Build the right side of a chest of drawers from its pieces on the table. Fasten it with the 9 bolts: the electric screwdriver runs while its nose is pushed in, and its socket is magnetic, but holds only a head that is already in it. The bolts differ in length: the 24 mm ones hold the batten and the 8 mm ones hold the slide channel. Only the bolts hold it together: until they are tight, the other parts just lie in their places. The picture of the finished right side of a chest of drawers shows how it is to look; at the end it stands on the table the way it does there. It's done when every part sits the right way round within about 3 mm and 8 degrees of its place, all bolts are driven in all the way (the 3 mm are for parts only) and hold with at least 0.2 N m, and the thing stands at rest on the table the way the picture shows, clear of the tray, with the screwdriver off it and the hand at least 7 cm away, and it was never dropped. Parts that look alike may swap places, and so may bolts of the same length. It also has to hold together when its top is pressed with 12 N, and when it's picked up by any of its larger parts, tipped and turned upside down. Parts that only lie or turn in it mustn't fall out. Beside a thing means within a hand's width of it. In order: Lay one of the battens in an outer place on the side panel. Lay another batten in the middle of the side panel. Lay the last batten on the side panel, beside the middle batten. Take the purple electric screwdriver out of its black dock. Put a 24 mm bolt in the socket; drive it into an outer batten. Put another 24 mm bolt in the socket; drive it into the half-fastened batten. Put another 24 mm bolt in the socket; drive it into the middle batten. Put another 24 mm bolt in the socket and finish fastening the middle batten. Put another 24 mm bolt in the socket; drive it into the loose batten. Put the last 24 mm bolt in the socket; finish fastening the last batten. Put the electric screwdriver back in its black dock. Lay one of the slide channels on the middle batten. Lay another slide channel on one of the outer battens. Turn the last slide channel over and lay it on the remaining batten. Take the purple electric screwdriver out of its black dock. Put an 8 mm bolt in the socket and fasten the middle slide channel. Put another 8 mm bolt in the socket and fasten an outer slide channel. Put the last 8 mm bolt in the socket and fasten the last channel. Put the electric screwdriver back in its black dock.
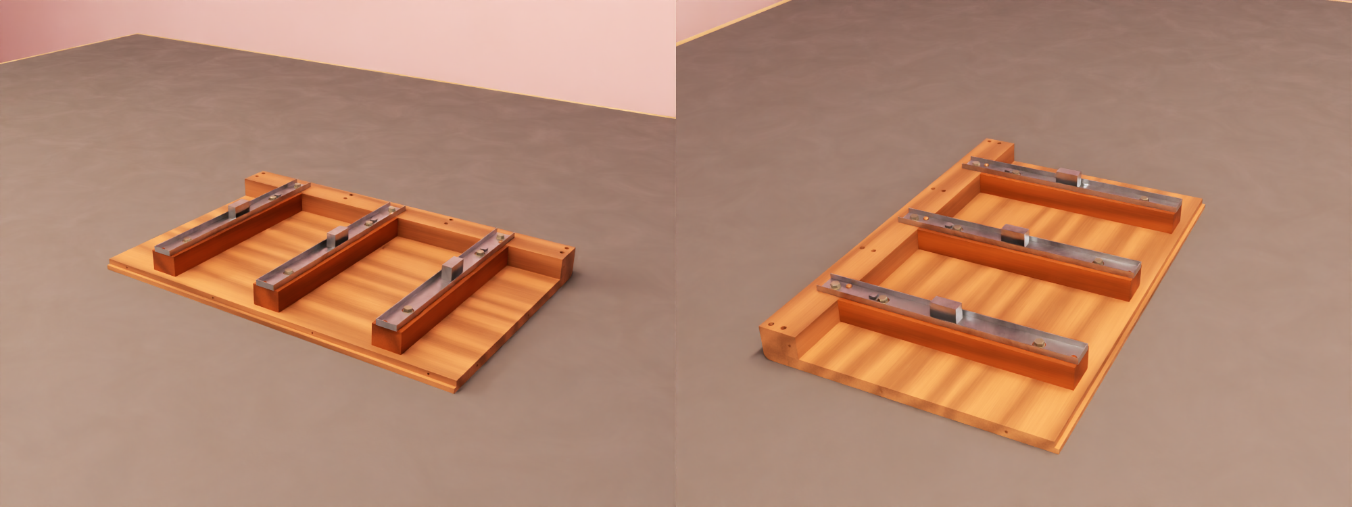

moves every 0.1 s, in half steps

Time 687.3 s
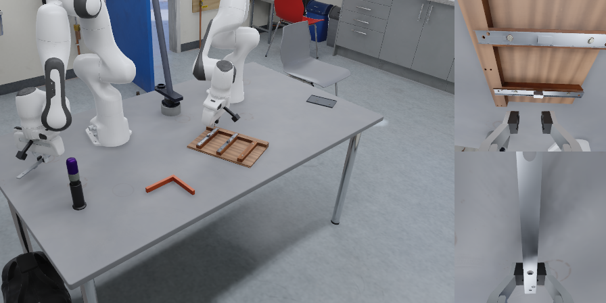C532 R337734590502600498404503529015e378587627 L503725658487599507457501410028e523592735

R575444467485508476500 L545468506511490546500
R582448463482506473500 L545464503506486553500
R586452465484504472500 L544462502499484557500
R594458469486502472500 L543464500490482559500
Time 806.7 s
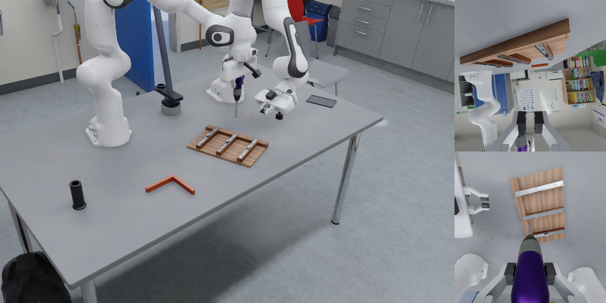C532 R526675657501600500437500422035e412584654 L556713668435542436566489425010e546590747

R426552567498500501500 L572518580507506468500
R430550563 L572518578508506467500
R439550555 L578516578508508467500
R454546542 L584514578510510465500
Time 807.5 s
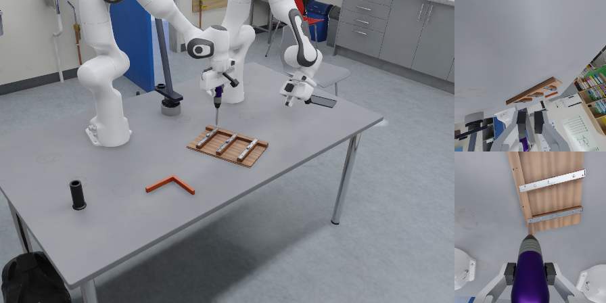C532 R505695676500600499437500422035e405583660 L591719703458575449544469416010e547587757

R500504500 L575516581512510471500
L570518587515512471500
L568520594516514473500
L564520595516514473500
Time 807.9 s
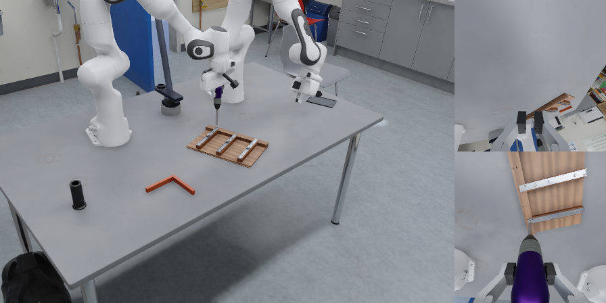C532 R505696676500600499437500422035e406583660 L606723721470587460530469410010e549587760

L560518591516512476500
L560516588517514477500
L566518591517516477500
L567516593517518477500
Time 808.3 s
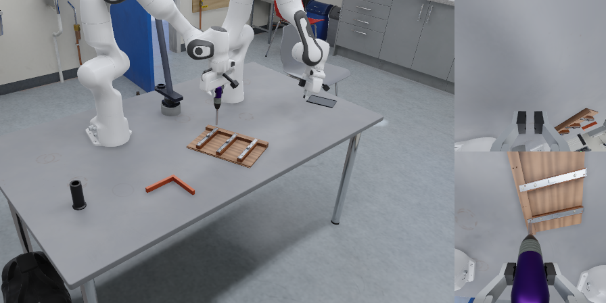C532 R505696676500600499437500422035e406583660 L617726738480594471518475405010e553588761

L566514588519518479500
L569514583519518479500e532518485
L571518582520520480500
L565522576520520483500
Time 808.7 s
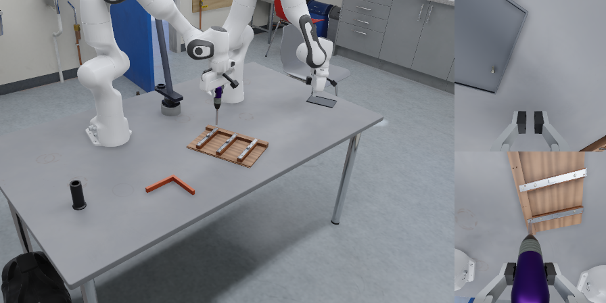C532 R505696676500600499437500422035e406583660 L633729758492599487500487401010e560592759

L553528565517518486500
L539532548512512490500
L525532532509508492500
L515526514
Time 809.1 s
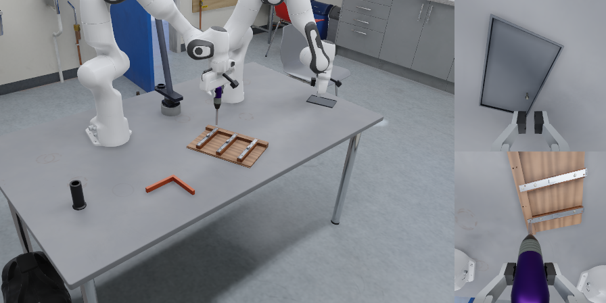C532 R505696676500600499437500422035e406583660 L641735769499600496489496401010e568597756

L507520505
L503512500
L500508500
hold
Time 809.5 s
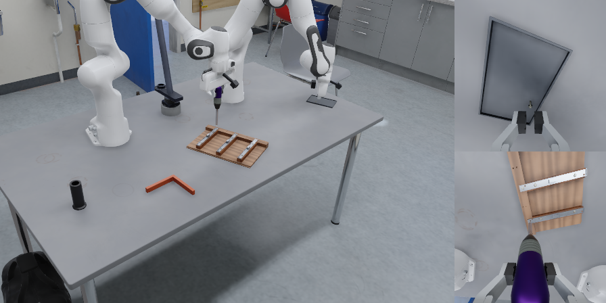C532 R505696676500600499437500422035e406583660 L642738770499600497488497401010e571600755

hold
hold
hold
hold
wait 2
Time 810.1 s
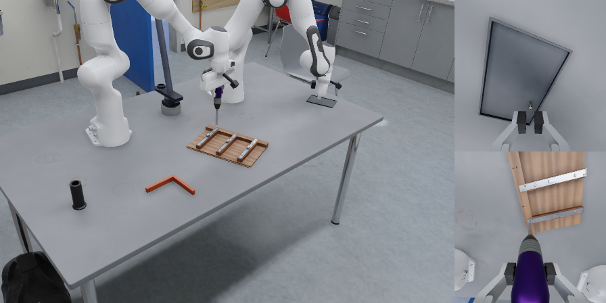C532 R505696676500600499437500422035e406583660 L642738770500600497488497401010e571600755

hold
hold
hold
hold
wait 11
